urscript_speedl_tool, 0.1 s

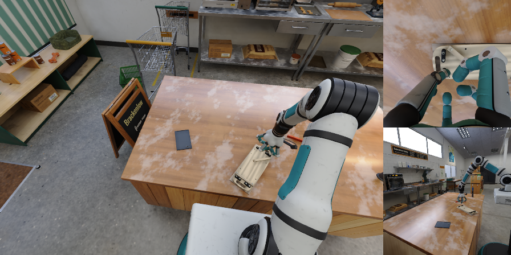R 431 823 501, 0 100 1, -100 0 9, 21, tips 0 -2 147, 27 -9 110, 16 21 110, -16 22 110, -26 -8 109. Base. Camera 900, 0 78 62, 100 0 0

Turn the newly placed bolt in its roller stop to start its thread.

speedl(in_tool([0.000, 0.000, 0.000, 0.00, 0.00, 0.00]), a=5)
rq_move(222)
set_thumb([0.000, 0.000, 0.000])
set_index([0.000, 0.000, 0.000])
set_middle([0.000, 0.000, 0.000])
set_ring([0.000, 0.000, 0.000])
set_little([0.000, 0.000, 0.000])
set_base([0.000, 0.000, 0.00])
